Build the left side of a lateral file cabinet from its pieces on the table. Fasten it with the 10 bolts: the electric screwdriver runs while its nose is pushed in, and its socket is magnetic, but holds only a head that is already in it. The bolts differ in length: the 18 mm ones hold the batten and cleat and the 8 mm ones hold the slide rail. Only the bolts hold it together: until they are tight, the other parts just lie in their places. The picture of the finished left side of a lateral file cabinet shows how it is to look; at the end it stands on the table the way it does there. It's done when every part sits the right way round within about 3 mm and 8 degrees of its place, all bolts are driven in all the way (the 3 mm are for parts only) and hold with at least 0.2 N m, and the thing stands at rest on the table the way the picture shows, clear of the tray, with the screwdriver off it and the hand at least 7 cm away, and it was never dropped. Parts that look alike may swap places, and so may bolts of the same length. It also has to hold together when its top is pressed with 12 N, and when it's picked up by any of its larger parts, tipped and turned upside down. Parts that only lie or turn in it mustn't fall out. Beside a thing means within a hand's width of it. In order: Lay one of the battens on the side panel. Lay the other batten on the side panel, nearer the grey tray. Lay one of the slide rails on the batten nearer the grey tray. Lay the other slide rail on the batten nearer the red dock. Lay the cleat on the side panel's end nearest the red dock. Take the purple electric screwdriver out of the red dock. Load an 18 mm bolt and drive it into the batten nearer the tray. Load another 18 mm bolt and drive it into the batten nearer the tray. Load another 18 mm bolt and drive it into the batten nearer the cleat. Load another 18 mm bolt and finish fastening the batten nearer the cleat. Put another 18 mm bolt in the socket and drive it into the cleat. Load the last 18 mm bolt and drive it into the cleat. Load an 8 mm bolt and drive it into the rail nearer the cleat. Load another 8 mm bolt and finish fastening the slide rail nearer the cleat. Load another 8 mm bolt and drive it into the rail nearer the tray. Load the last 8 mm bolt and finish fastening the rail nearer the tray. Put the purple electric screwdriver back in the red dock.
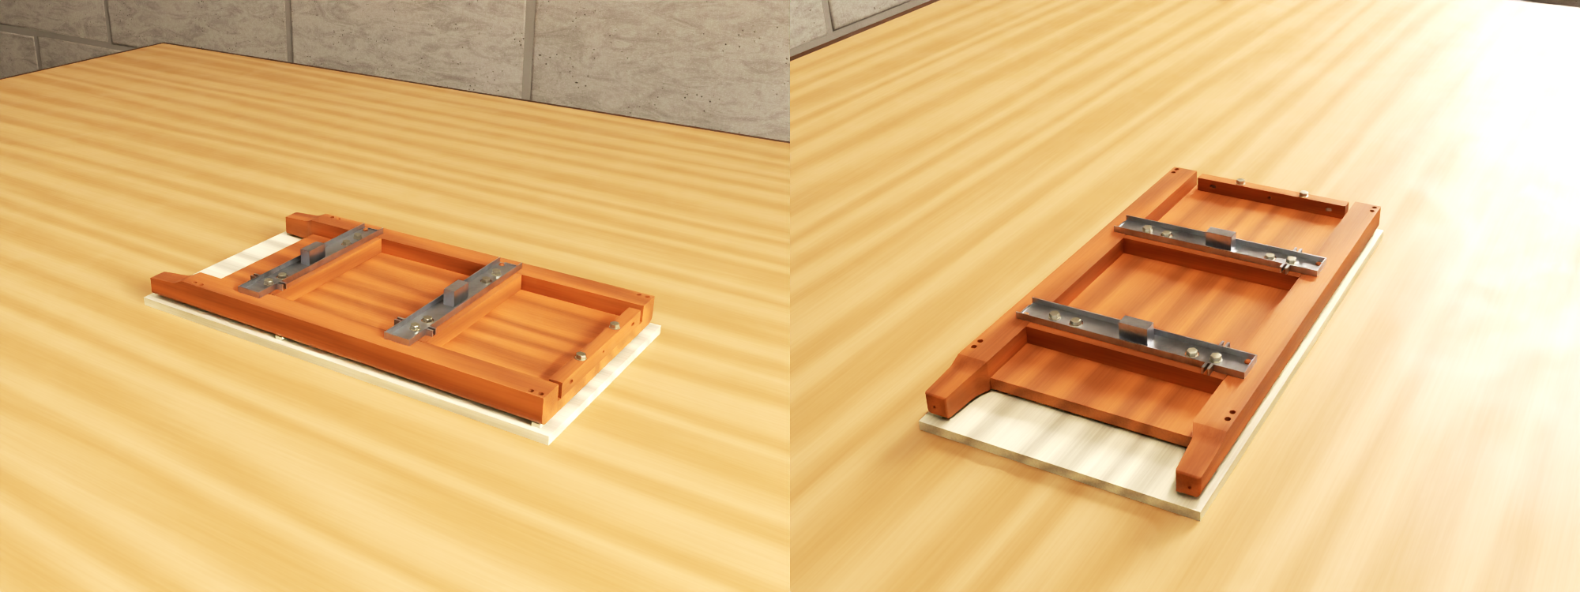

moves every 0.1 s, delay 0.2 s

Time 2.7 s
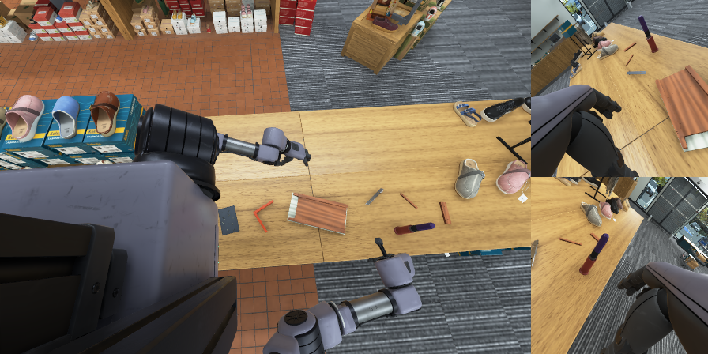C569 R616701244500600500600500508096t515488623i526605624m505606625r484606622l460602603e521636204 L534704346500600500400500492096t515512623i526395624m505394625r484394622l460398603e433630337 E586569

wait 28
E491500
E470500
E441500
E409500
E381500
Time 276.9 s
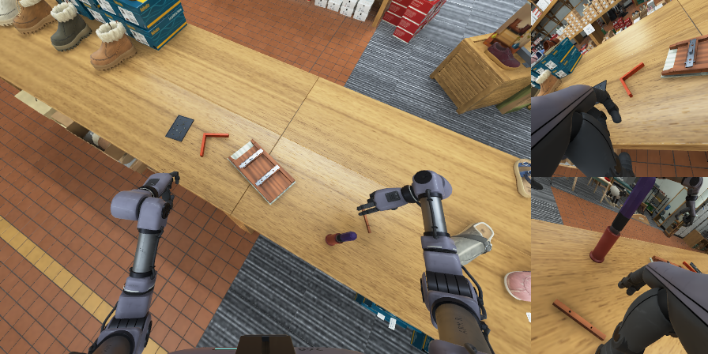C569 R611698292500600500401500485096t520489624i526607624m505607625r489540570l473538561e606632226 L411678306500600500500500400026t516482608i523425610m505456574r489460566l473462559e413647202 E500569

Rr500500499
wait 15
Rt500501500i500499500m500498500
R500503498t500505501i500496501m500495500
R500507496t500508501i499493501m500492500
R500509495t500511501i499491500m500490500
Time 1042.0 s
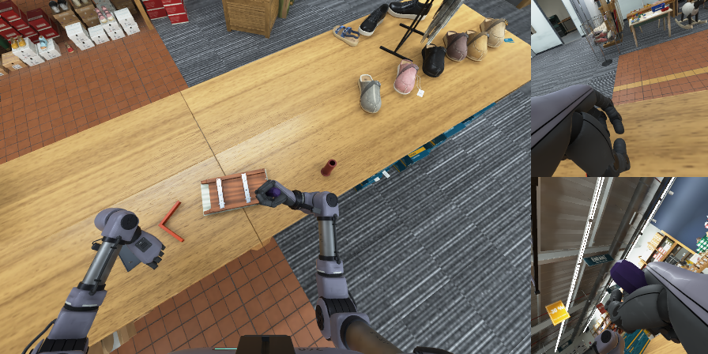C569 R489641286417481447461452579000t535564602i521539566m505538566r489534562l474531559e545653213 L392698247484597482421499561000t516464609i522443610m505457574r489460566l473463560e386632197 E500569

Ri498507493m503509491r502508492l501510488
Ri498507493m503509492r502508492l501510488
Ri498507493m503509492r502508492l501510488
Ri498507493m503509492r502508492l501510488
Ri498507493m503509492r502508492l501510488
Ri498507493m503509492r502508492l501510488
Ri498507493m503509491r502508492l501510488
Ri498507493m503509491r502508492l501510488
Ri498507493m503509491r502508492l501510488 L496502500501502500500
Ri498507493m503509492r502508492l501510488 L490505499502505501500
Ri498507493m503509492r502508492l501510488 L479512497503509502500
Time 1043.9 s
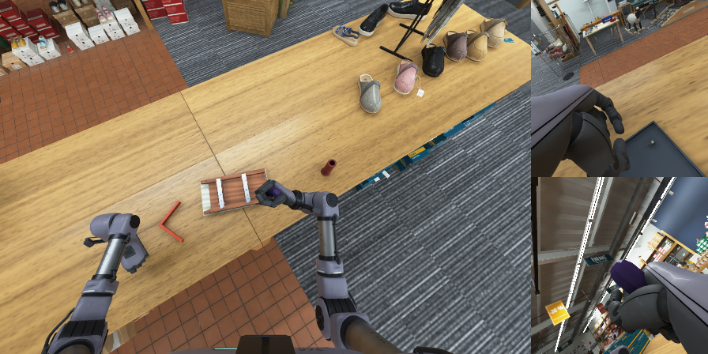C569 R489641286417481448461453579000t535564602i521539566m505538566r489534562l474531559e545653213 L365714245478597491449496586000t516464609i522443610m505457574r489460566l473463560e392637203 E500569

Ri498507493m503509492r502508492l501510488
Ri498507493m503509492r502508492l501510488 L499500501
Ri498507493m503509492r502508492l501510488
Ri498507493m503509492r502508492l501510488
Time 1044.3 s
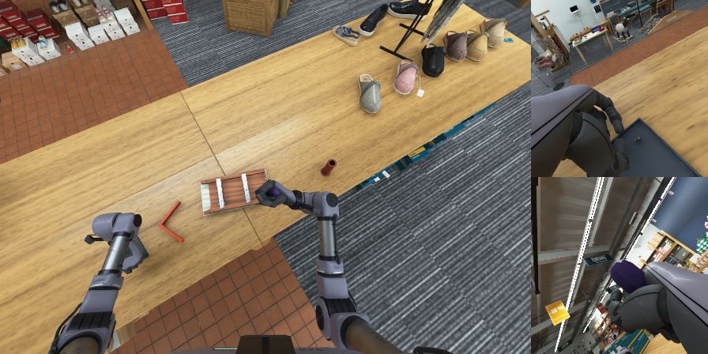C569 R489641286417481448461453579000t535564602i521539566m505538566r489534562l474531559e545653213 L362716245478597490456499590000t516464609i522443610m505457574r489460566l473463560e394639207 E500569

Ri498507493m503509491r502508492l501510488 L500500500500501500500
Ri498507493m503509491r502508492l501510488
Ri498507493m503509491r502508492l501510488
Ri498507493m503509492r502508492l501510488
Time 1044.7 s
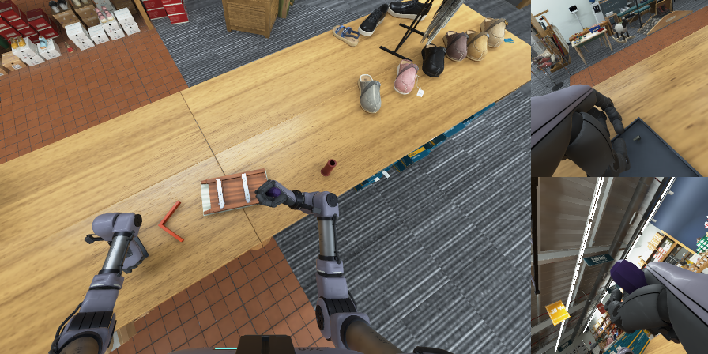C569 R489641286417481447461453579000t535564602i521539566m505538566r489534562l474531559e545653213 L362716245478597490457499590000t516464609i522443610m505457574r489460566l473463560e394639207 E500569

Ri498507493m503509492r502508492l501510488
Ri498507493m503509492r502508492l501510488
Ri498507493m503509492r502508492l501510488
Ri498507493m503509492r502508492l501510488
Ri498507493m503509492r502508492l501510488
Ri498507493m503509491r502508492l501510488
Ri498507493m503509491r502508492l501510488
Ri498507493m503509491r502508492l501510488
Ri498507493m503509492r502508492l501510488
Ri498507493m503509492r502508492l501510488
Ri498507493m503509492r502508492l501510488
Ri498507493m503509492r502508492l501510488
Ri498507493m503509492r502508492l501510488
Ri498507493m503509491r502508492l501510488
Ri498507493m503509491r502508492l501510488
Ri498507493m503509491r502508492l501510488
Ri498507493m503509492r502508492l501510488
Ri498507493m503509492r502508492l501510488
Ri498507493m503509492r502508492l501510488
Ri498507493m503509492r502508492l501510488
Ri498507493m503509492r502508492l501510488
Ri498507493m503509491r502508492l501510488
Ri498507493m503509491r502508492l501510488
Ri498507493m503509491r502508492l501510488
Ri498507493m503509492r502508492l501510488
Ri498507493m503509492r502508492l501510488 L500501500
Ri498507493m503509492r502508492l501510488 L496506497
Ri498507493m503509492r502508492l501510488 L492512494
Ri498507493m503509492r502508492l501510488 L492513495
Ri498507493m503509492r502508492l501510488 L495511498
Ri498507493m503509491r502508492l501510488 L498507500
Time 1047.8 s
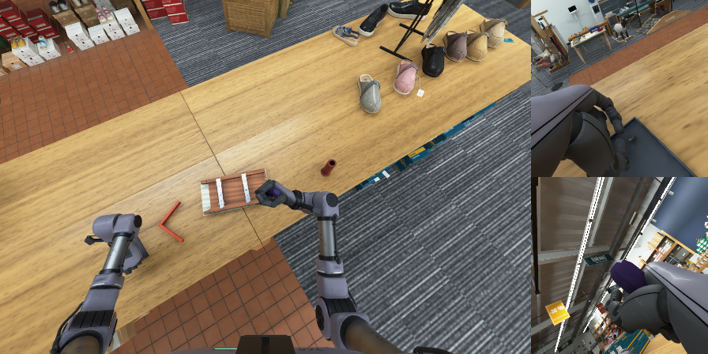C569 R489641286417481448461453579000t535564602i521539566m505538566r489534562l474531559e545653213 L360719244478597490457499590000t516464609i522443610m505457574r489460566l473463560e395639208 E500569

Ri498507493m503509491r502508492l501510488 L499504500
Ri498507493m503509491r502508492l501510488
Ri498507493m503509492r502508492l501510488 Lt500501500
Ri498507493m503509492r502508492l501510488 Li500501500
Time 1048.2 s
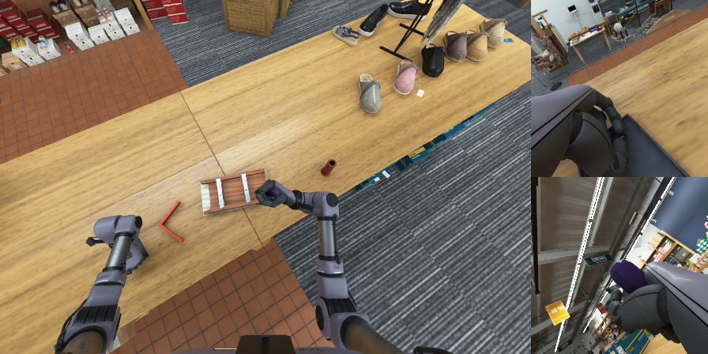C569 R489641286417481448461452579000t535564602i521539566m505538566r489534562l474531559e545653213 L359722243478597490457499590000t515463608i522443609m505457574r489460566l473463560e396640210 E500569

Ri498507493m503509492r502508492l501510488 Lt500496500i500505500
Ri498507493m503509492r502508492l501510488
Ri498507493m503509492r502508492l501510488 Li500505500
Ri498507493m503509491r502508492l501510488 Lt500497501i500504500
Ri498507493m503509491r502508492l501510488 Lt500501500i500501500
Ri498507493m503509491r502508492l501510488 Lt501499499i500502498m500500499r500500499l500500499
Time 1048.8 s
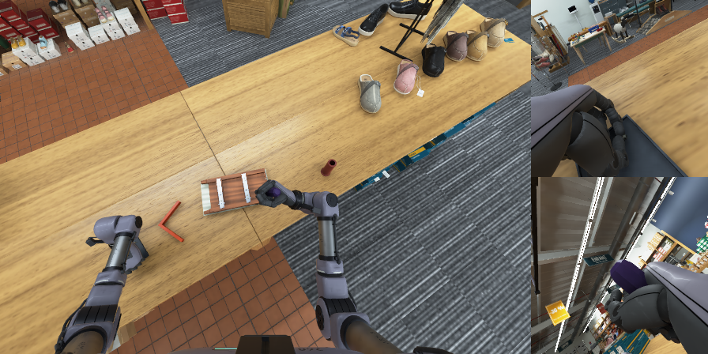C569 R489641286417481447461453579000t535564602i521539566m505538566r489534562l474531559e545653213 L359722243478597490457499590000t516460608i521447610m505457574r489460566l473463560e396640210 E500569

Ri498507493m503509492r502508492l501510488 L500501500t501498498i500503497m500500497r500500497l500500497
Ri498507493m503509492r502508492l501510488 Li500503498
Ri498507493m503509492r502508492l501510488 L500499500t500497499m500500497r500500497
Ri498507493m503509492r502508492l501510488 L500497500m500500497r500500497l500500498
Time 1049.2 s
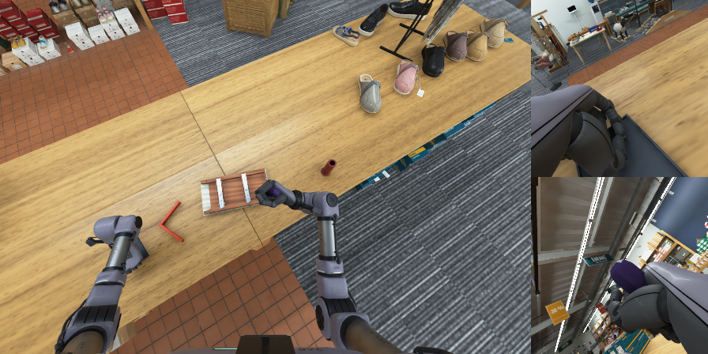C569 R490645282417481448461453579000t535564602i521539566m505538566r489534562l474531559e545657208 L359726239478597491457499590000t516460608i521448609m505457573r489460565l473463558e396644206 E500569

Ri498507493m503509492r502508492l501510488 L500493500m500500497l500500498
Ri498507493m503509491r502508492l501510488 L501491501m500500497r500500497l500500498
Ri498507493m503509491r502508492l501510488 L501493501m500500497r500499498l500499498
Ri498507493m503509491r502508492l501510488
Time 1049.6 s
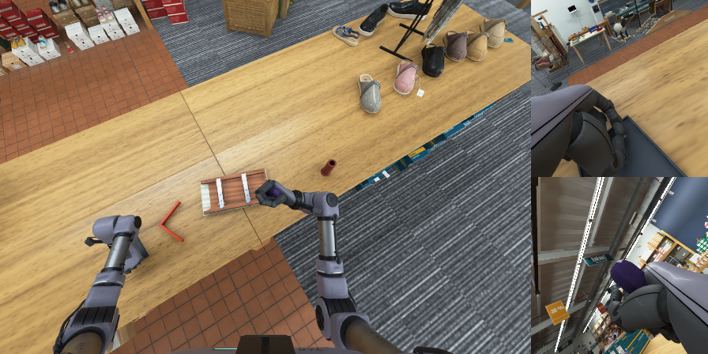C569 R490645282417481448461453579000t535564602i521539566m505538566r489534562l474531559e545657208 L359725239478597491457499590000t515460608i521448609m505457569r489460561l473463555e395644205 E500569

Ri498507493m503509492r502508492l501510488 Lm500499498r500499499
Ri498507493m503509492r502508492l501510488 Lr500499499l500499499
Ri498507493m503509492r502508492l501510488
Ri498507493m503509492r502508492l501510488
Ri498507493m503509492r502508492l501510488
Ri498507493m503509491r502508492l501510488
Ri498507493m503509491r502508492l501510488
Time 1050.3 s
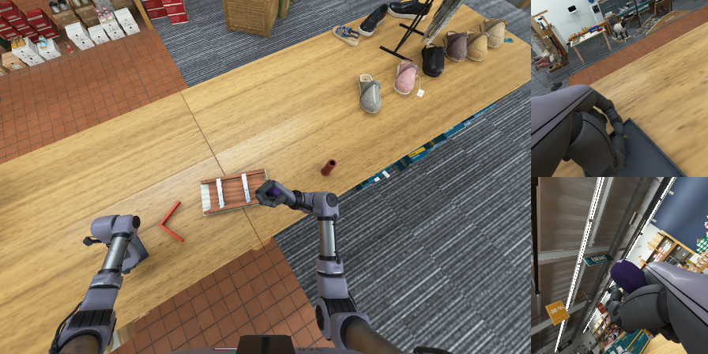C569 R489641286417481447461453579000t535564602i521539566m505538566r489534562l474531559e545653213 L359719243478597491457499590000t515460608i521448609m505456565r488458558l473461553e394639208 E500569

Ri498507493m503509491r502508492l501510488
Ri498507493m503509492r502508492l501510488 Lt501497499
Ri498507493m503509492r503508492l501510488
Ri498507493m503509492r503508492l501510488 L502498501
Ri498507493m503509492r503508492l501510488 L509491505501498501500
Ri498507493m503509492r503508492l501510488 L519486510503494501500
Ri498507493m503509491r503508492l501510488 L532484515508484503500
Ri498507493m503509491r503508492l501510488 L542484519512475503500
Ri498507493m503509491r503508492l501510488 L546485521512470501500
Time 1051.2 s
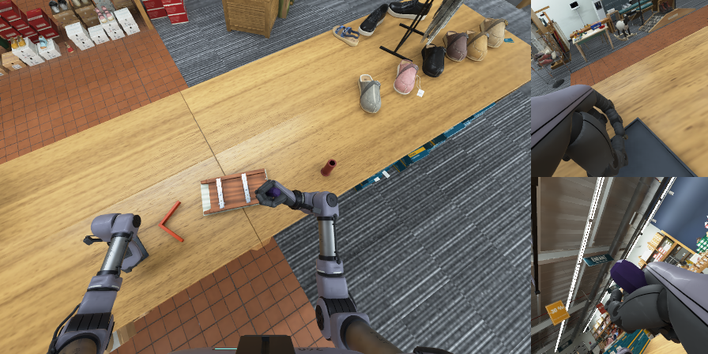C569 R489641286417481447461452579000t535564602i521539566m505538566r489534562l474531559e545653213 L363715245477597492453497588000t515459608i521448609m505456565r488458558l473461553e394638206 E500569

Ri498507493m503509492r503508492l501510488 L545486522510468499500
Ri498507493m503509492r503508492l501510488 L545487523509466498500
Ri498507493m503509492r503508492l501510488 L543489522507467496500i500504498
Ri498507493m503509492r503508492l501510488 L542490523505466493500
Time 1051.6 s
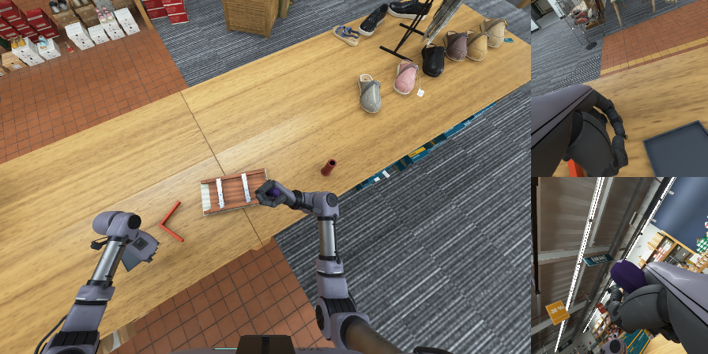C569 R490645282417481448461453579000t535564602i521539566m505538566r489534562l474531559e545657208 L382713251475597498423482560000t515459608i521448609m505456565r488458558l473461553e389639195 E500569

Ri498507493m503509492r503508492l501510488 L540491523503467492500
Ri498507493m503509491r503508492l501510488 L540491524502466491500
Ri498507493m503509491r503508492l501510488 L540491523500467489500
Ri498507493m503509491r503508492l501510488 L539491522499468487500
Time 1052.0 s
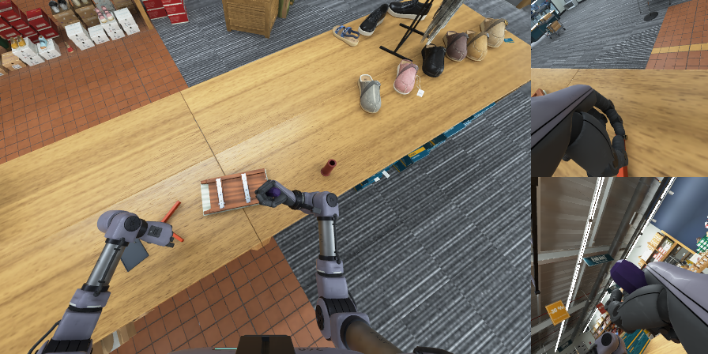C569 R489645282417481448461452579000t535564602i521539566m505538566r489534562l474531559e545657208 L400708260484599494402485515000t515459608i521448610m505456565r488458558l473461553e388637192 E500569

Ri498507493m503509492r503508492l501510488 L539492522498468486500
Ri498507493m503509492r503508492l501510488 L539493521496468485500
Ri498507493m503509492r503508492l501510488 L538493520495469484500
Ri498507493m503509492r503508492l501510488 L537493520495470483500
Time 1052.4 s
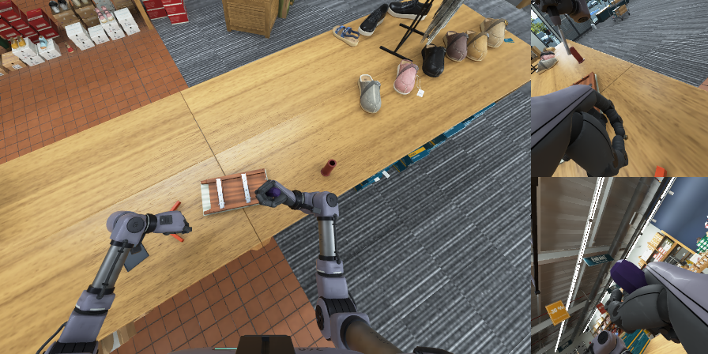C569 R489641286417481447461452579000t535564602i521539566m505538566r489534562l474531559e545653213 L418700273505599489405501468000t515459608i521448610m505456565r488458558l473461553e391635195 E500569

Ri498507493m503509492r503508492l501510488 L535494519494471481500
Ri498507493m503509491r503508492l501510488 L535495519493472480500
Ri498507493m503509491r503508492l501510488 L534496518492474480500
Ri498507493m503509491r503508492l501510488 L534496518492474479500
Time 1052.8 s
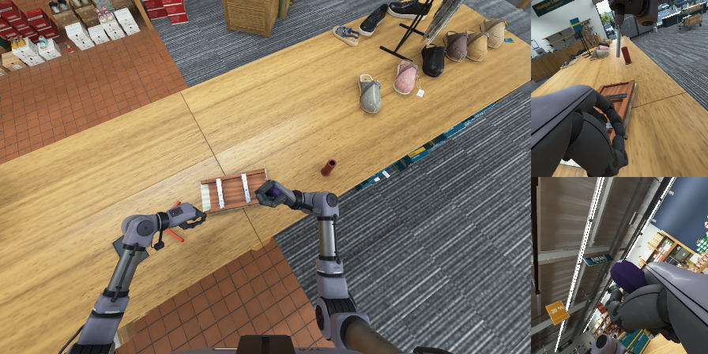C569 R489641286417481447461452579000t535564602i521539566m505538566r489534562l474531559e545653213 L435697281534593489431517429000t515459608i521448610m505456565r488458558l473461553e399640192 E500569

Ri498507493m503509492r503508492l501510488 L533495518492475478500
Ri498507493m503509492r503508492l501510488 L534496517491476477500
Ri498507493m503509492r503508492l501510488 L535497517491477476500
Ri498507493m503509492r503508492l501510488 L535498517491478475500
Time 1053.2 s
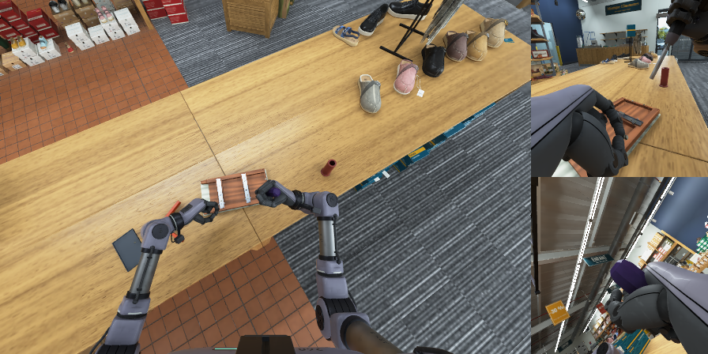C569 R489641286417481447461452579000t535564602i521539566m505538566r489534562l474531559e545653213 L451694289564576497470522407000t515459608i521448610m505456565r488458558l473461553e411646190 E500569

Ri498507493m503509492r503508492l501510488 L535498517491480475500
Ri498507493m503509491r503508492l501510488 L534498517491480475500
Ri498507493m503509491r503508492l501510488 L534498517492481474500
Ri498507493m503509491r503508492l501510488 L535498515493483475500
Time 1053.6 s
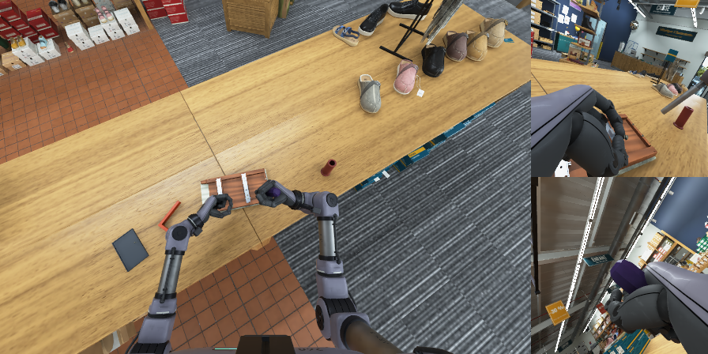C569 R489641286417481447461452579000t535564602i521539566m505538566r489534562l474531559e545653213 L467692297587548513508512401000t515459608i521448610m505456565r488458558l473461553e429650189 E500569

Ri498507493m503509492r503508492l501510488 L534498515493486480500
Ri498507493m503509492r503508492l501510488 L528499513496493489500
Ri498507493m503509492r503508492l501510488 L520500510
Ri498507493m503509492r503508492l501510488 L510500506
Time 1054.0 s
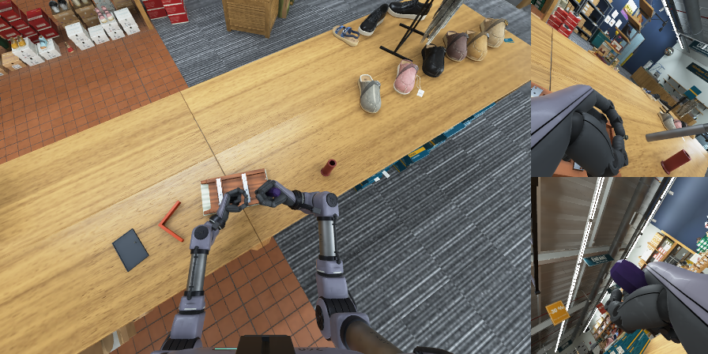C569 R489641286417481447461453579000t535564602i521539566m505538566r489534562l474531559e545653213 L482690305593518532534493406000t515459608i521448610m505456565r488458558l473461553e448651191 E500569

Ri498507493m503509492r503508492l501510488 L504501502
Ri498507493m503509491r503508492l501510488 L501501501
Ri498507493m503509491r503508492l501510488
Ri498507493m503509491r503508492l501510488
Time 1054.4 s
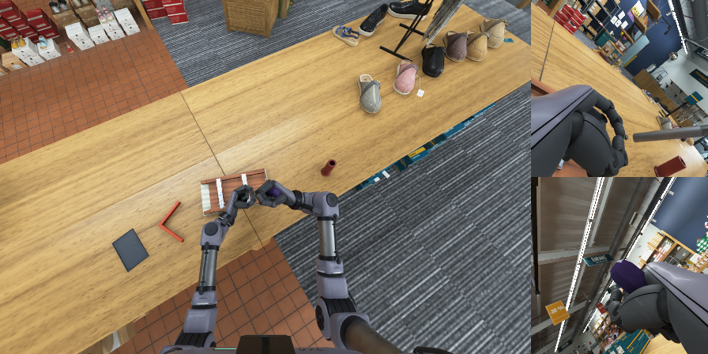C569 R489641286417481447461453579000t535564602i521539566m505538566r489534562l474531559e545653213 L488690308593515533535491407000t515459608i521448610m505456565r488458558l473461553e454651193 E500569

Ri498507493m503509492r503508492l501510488
Ri498507493m503509492r503508492l501510488
Ri498507493m503509492r503508492l501510488
Ri498507493m503509492r503508492l501510488
Ri498507493m503509492r503508492l501510488
Ri498507493m503509491r503508492l501510488
Ri498507493m503509491r503508492l501510488
Ri498507493m503509491r503508492l501510488
Ri498507493m503509492r503508492l501510488
Ri498507493m503509492r503508492l501510488
Ri498507493m503509492r503508492l501510488
Ri498507493m503509492r503508492l501510488 B500500501
Ri498507493m503509492r503508492l501510488 B501500508
Ri498507493m503509491r503508492l501510488 B502500520
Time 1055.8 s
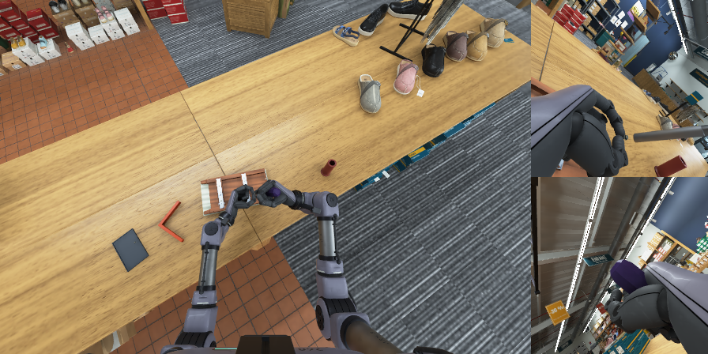C569 R489641286417481447461453579000t535564602i521539566m505538566r489534562l474531559e545653213 L488690308593515533535491407000t515459608i521448610m505456565r488458558l473461553e454651194 E500569

Ri498507493m503509491r503508492l501510488 B504500534
Ri498507493m503509491r503508492l501510488 B506499548
Ri498507493m503509492r503508492l501510488 B507499559
Ri498507493m503509492r503508492l501510488 B508499567
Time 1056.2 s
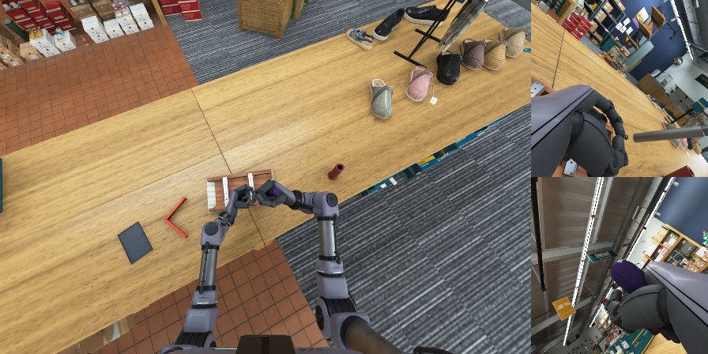C569 R493638284418481446459453578000t535564602i521539566m505538566r489534562l474531559e550650211 L492687306592515535537491407000t515459608i521448610m505456565r488458558l473461553e460649191 E500569

Ri498507493m503509492r503508492l501510488 B509500572
Ri498507493m503509492r503508492l501510488 B509500574
Ri498507493m503509492r503508492l501510488 B509499571
Ri498507493m503509492r503508492l501510488 B508499568
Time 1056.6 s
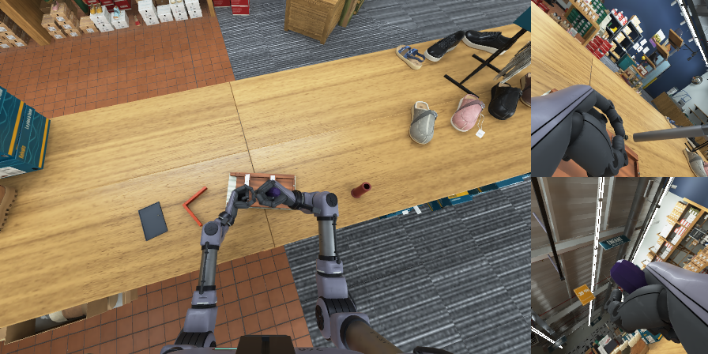C568 R490640288418481445459452578000t535564602i521539566m505538566r489534562l474531559e548652214 L488690310592516535537491408000t515459608i521448610m505456565r488458558l473461553e457651195 E500569

Ri498507493m503509491r503508492l501510488 B507499559
Ri498507493m503509491r503508492l501510488 B506500549
Ri498507493m503509491r503508492l501510488 B505500537
Ri498507493m503509492r503508492l501510488 B503500524
